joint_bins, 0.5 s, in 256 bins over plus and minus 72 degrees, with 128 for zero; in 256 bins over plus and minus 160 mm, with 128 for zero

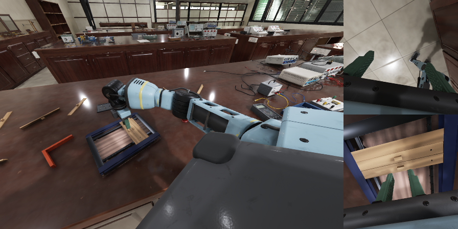R joints 103 25 -69 59 -110 94 -52, 653 -228 82, 0 1 -100, -99 13 0, 31. L joints 65 128 -58 130 106 -60 27, 245 525 154, 0 0 -100, 34 -94 0, 110. Torso joints 378. Base. Head -49 41. Camera 180 -63 529, 50 -57 -65, -75 -66 0

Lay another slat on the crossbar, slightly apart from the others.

128 128 128 128 128 128 128 71 128 128 128 128 128 128 128 255 128 112 104 134 128 128
